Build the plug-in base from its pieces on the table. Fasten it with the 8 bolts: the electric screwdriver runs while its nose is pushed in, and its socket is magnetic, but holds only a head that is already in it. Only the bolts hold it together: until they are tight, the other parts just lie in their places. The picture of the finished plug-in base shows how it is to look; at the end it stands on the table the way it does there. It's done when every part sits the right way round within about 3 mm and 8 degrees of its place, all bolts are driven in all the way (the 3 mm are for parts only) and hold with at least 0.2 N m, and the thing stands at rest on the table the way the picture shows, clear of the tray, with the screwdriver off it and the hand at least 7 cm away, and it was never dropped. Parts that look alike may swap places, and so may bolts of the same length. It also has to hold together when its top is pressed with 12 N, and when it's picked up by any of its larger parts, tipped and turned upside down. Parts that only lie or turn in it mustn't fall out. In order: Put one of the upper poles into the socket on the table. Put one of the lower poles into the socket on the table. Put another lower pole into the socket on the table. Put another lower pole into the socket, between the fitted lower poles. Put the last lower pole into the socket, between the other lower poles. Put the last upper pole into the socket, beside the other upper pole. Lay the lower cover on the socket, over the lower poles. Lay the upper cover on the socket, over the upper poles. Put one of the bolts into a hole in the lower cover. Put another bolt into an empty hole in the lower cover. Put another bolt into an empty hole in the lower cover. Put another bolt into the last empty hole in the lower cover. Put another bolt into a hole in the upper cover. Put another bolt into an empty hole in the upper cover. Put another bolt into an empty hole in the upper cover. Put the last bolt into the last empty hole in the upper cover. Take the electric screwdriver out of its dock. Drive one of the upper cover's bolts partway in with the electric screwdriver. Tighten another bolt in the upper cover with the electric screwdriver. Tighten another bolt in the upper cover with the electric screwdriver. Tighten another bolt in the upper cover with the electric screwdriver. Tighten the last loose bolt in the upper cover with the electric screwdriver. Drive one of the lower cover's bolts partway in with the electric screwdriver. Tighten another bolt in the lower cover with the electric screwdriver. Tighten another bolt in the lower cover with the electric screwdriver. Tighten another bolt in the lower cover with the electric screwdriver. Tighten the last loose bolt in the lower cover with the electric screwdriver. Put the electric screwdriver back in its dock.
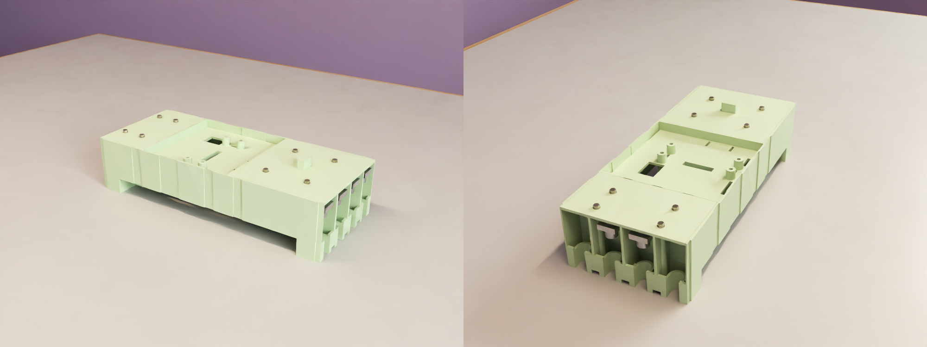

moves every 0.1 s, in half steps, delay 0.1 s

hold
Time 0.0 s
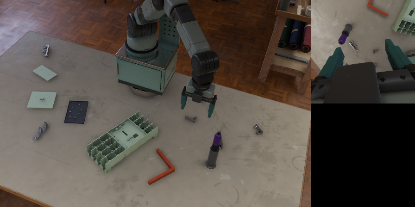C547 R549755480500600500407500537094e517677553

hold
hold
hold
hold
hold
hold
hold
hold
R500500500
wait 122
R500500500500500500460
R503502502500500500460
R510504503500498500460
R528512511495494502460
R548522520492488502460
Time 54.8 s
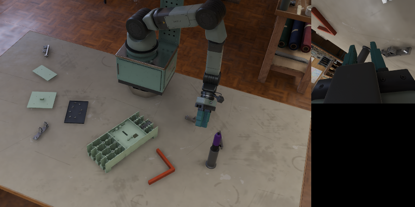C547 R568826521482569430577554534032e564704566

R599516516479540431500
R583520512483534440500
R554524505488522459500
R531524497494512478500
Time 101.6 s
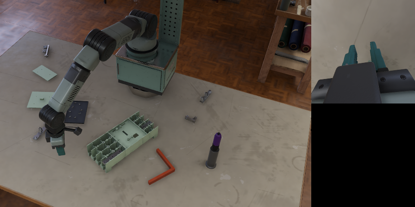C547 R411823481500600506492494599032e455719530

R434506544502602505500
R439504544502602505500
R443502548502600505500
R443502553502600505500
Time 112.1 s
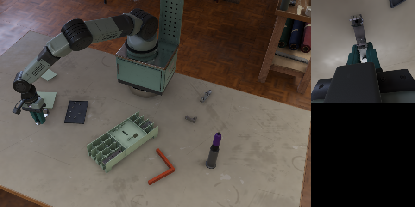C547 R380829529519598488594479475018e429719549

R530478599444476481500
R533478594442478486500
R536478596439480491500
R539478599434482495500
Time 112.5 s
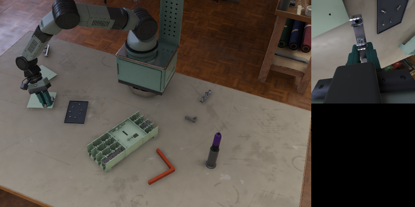C547 R386824549536583458592461503018e415712576

R544480598431484500500
R550482599429488504500
R556488588431492509500
R563496583428496515500
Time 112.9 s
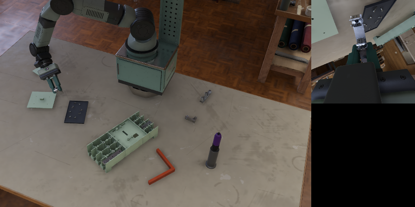C547 R395820569543555429590470531018e408716606

R560504565437500515500
R545514550452502512500
R527518529470500509500
R511520513
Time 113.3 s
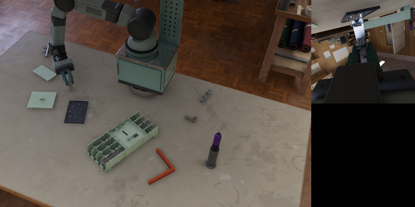C547 R406820583540523411592495540018e407729630

R503516504
R502510501500500500500
hold
hold
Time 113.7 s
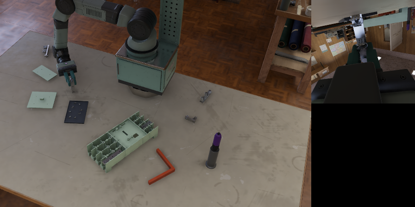C547 R408824585540518410592499540018e407735633

hold
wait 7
R498500499
R498502499
R500502500
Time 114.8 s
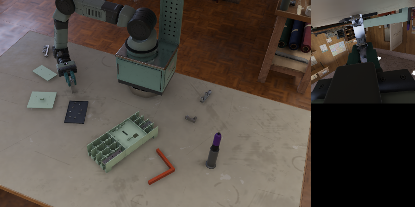C547 R408824585539518410592499540018e407735633

hold
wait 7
R500500500500500500515
R500500500500500500514
hold
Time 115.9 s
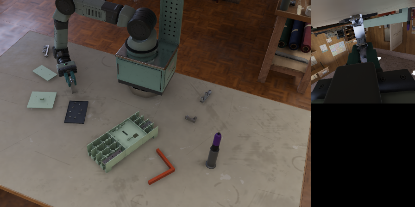C547 R408824585539518410592499540018e407735633

hold
hold
hold
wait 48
R498502503
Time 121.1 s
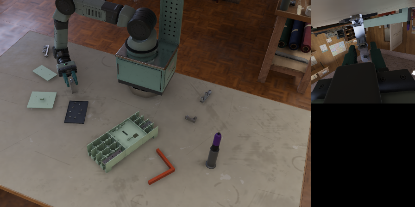C547 R408824585539518410592499540032e407735633

R495500513
R491496525502500501500
R489490533503500502500
R486486533506498506482
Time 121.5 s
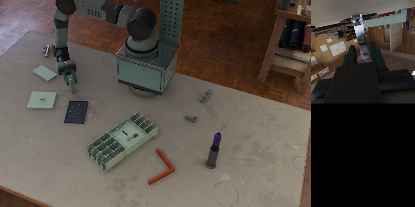C547 R406824589539519410592499540032e407735634

R489482524515494515500
R494478510527490526500
R499478497538484535500
R502480492544480540500
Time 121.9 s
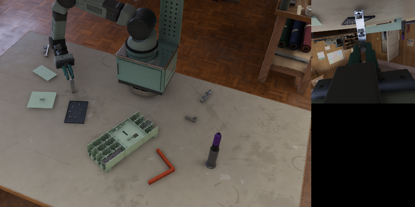C547 R405820593540537416589506545014e408725633

R504484489546476541500
R504488489546474541500
R506490490548472538500
R505488491549470536500
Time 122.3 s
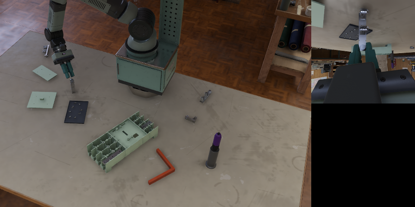C547 R405817590536572441577513563014e414702618

R507490492548468533500
R508492490549466532500
R508498490550466530500
R508498490552464526500
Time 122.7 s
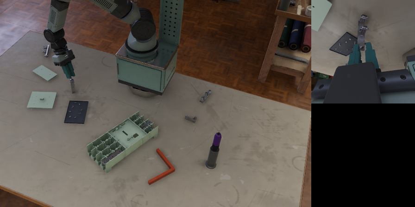C547 R407815589525594477557504582014e425687598

R505498491553464525500
R505496491555464521500
R505498491554464519500
R505498491555464517500
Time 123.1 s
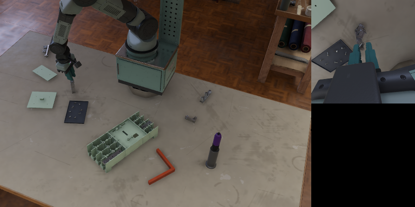C547 R408814587509598518535480591014e438684571

R506500490558464514500
R506500490559466513500
R506500490560468511500
R503500490561472509500
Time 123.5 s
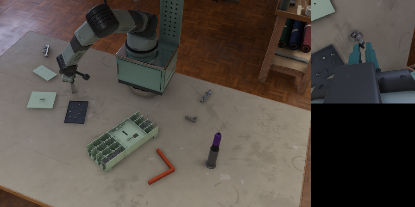C547 R409814585490583555516447583014e458698539

R504502489562472507500
R506504490563474506500
R506506490565476502500e593654453
R505508491565480502500
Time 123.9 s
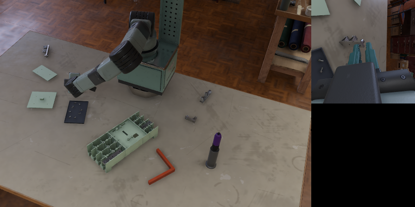C547 R410814582473551582505416554014e481725520

R505510491564484501500
R505514491564486501500
R500516496555490501500
R495518504543492501500
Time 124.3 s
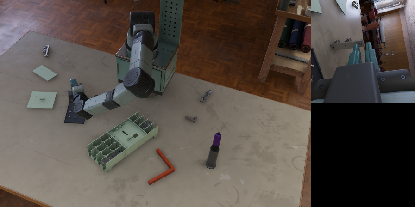C547 R410817580462510592502401512014e494756517

R492512514530496500500
R492506518513498501500
R492502514504500500500
R496502507
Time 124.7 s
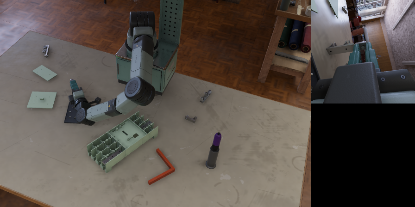C547 R409819583460493591503400494014e495770520

hold
R499500502
hold
hold
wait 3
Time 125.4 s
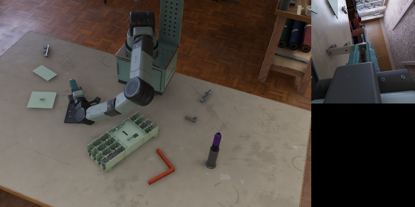C547 R408819583460493591503400494014e494771520

hold
R502500501
R502498501
R501500503
R497500505
R496502507
R496500507
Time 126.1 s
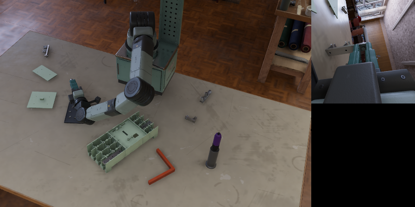C547 R408819584460493591503400494014e494771520

hold
R499500502
R500500500500500500486
hold
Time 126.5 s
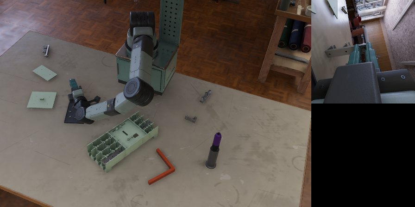C547 R408819585460493591503400494014e494771520

R500500500
hold
hold
hold
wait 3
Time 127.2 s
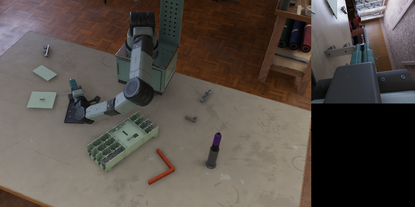C547 R408819585460493591503400493007e494771520

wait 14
R500500500
R500494500498500499500
R501482494497498496500
R502472480494494490500
R503472454486486476500
R507478426479478463500
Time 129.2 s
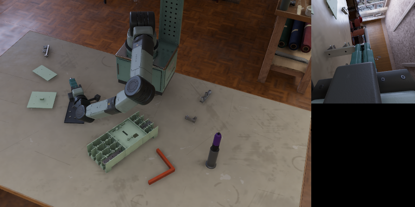C547 R408816583458497591499400496007e495767519

R512486404475472454500
R517492391475466447500
R522496391476462445500
R525494393478460444500
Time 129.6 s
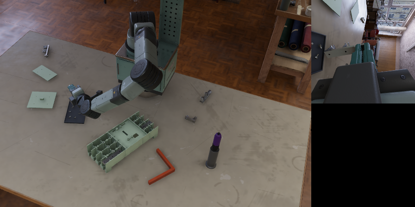C547 R410813565445527579467406509007e501740517

R526494391481458444500
R526496391481456444500
R532498394482454446500
R536498394484450447500
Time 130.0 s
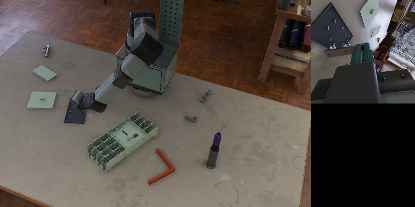C547 R416812542443560556430429506007e499713523

R538498400485450448500
R542496395486448447500
R548496398487448449500
R552498398486446451500
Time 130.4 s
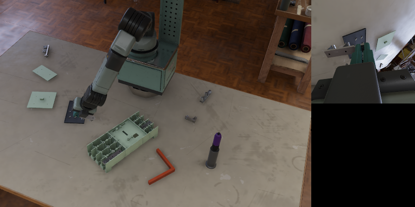C547 R424811520456585528411459482007e486694533

R554498399488446452500
R555496402488446452500
R555498409489448455500
R549506424489456462500
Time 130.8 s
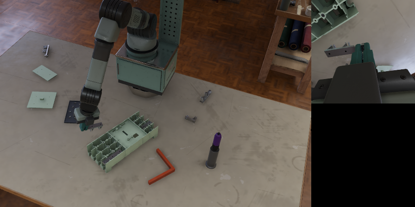C547 R435810499480598508415487449007e468689541

R534518451492470473500
R517524473495484484500
R507518488
R503510495
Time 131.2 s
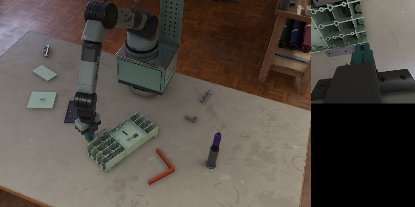C547 R443813487499600499428499430007e457694542

R500504500501500498500
hold
hold
hold
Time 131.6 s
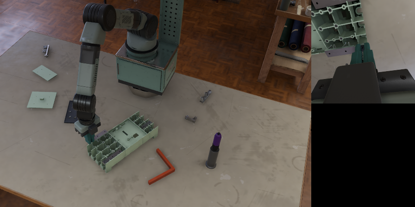C547 R443814487500600499429500430007e456696542

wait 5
R500502500
R498508499501500498500
R497518498498500495500
R498526499493500492500
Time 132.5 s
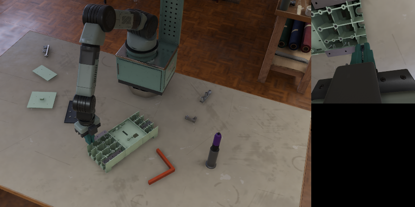C547 R443815487501600500429500430007e455697541

R499530497490500490500
R501530498490500490500
R500524500491500491500
R500516500
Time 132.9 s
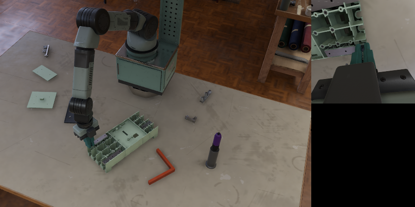C547 R442821486508599493429501430007e449701542

R500508500
R500502500
hold
hold
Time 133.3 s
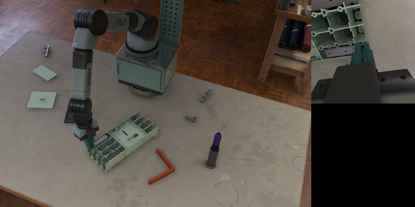C547 R442823486509599492429501430007e447702543

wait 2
R497500501503500504500
R497500501504500505500
R498500499506500506500
R500502500508500507500
R501502498507500508500
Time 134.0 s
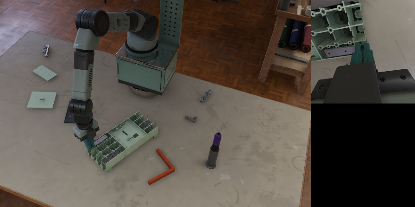C547 R442823487507600495429501430007e449702541

R501502498505500507500
R500500500506500506500
R500500500
R500500500502500501500
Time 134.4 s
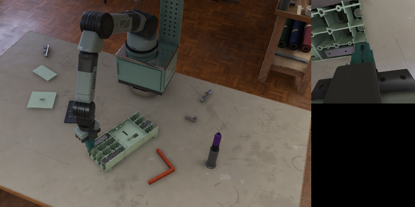C547 R442823486502600499429501430007e453703538

hold
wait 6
R500500500
R502502501
R503504499
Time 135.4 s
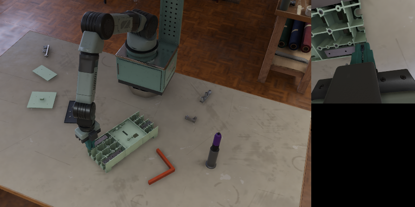C547 R442824486501600500429501430007e454703538

R501508498
R499508497
R501506498
R501504498500498500514
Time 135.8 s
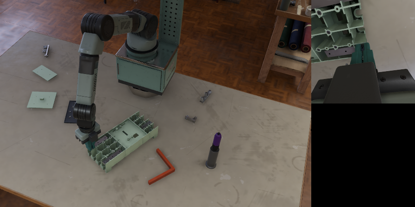C547 R443825486501600500429501430007e454704537

R499502497500498500507
hold
R498500499
hold
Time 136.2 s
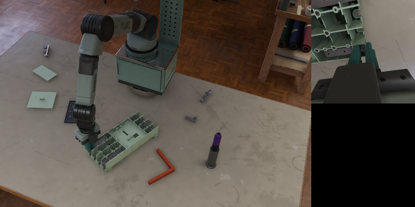C547 R442825486501600501429501429014e454704537

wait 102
R502498501
R502494501
R498482503
R490474510502502501518
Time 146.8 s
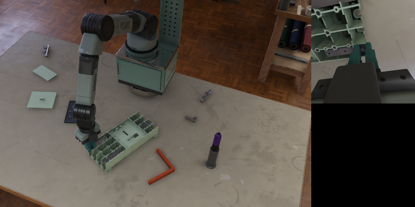C547 R442825486501600500429501429014e454704537

R471474527504506500500
R454482545509508500500
R437490563512510502500
R431498571513510501500
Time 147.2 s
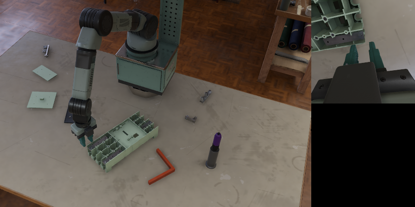C547 R437820491501600504427503432032e452700541

R424502579515512502500
R424504583515512502500
R427504585515512502500
R430504589514512503500
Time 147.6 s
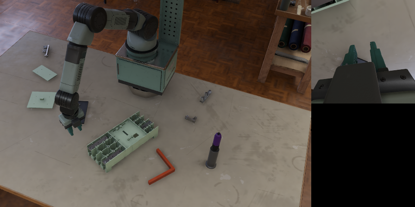C547 R422820507500599514422509439032e445699546

R430504589516512504500
R428504588516512504500
R429506586516512504500
R433508591514512503500
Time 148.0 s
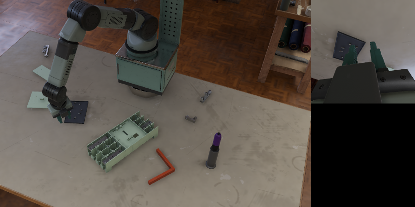C547 R407821526500597524416513447032e439700551

R437510593514510503500
R438510594515510506500
R446508593515510506500
R445506602515512506500
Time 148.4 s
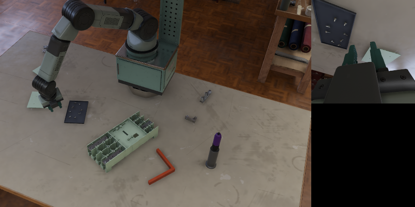C547 R393823545500594534412516455032e432703556

R447504603513512505500
R453502597513510505500
R454502598515510506500
R455504601515510506500
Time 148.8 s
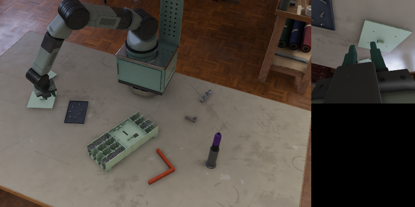C547 R383824566499590543408517464032e427705561

R457504606515510506500
R461504607514510508500
R462504605514510508500
R462504605514508508500
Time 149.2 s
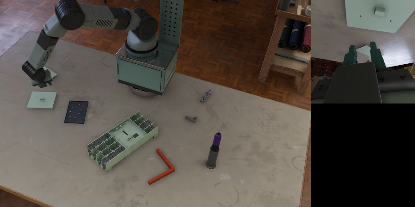C547 R374825588499585552405516473032e422709566

R463504608514508508500
R469506609514510508500
R472508608516510509500
R473510606516508509500
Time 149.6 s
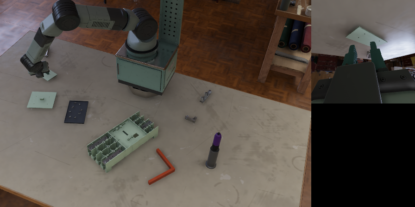C547 R366826610499579561403513481032e416714572

R475508607514508508500
R476506608513508510500
R480504610515508511500
R482504607515508511500
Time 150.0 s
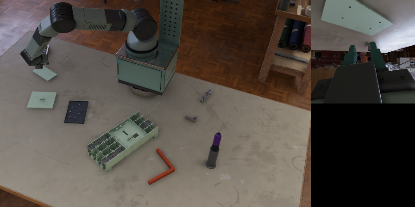C547 R361827633498573569401509489032e411722578

R484506603514508508500
R487512593512506507500
R493520570
R498522540503500504500
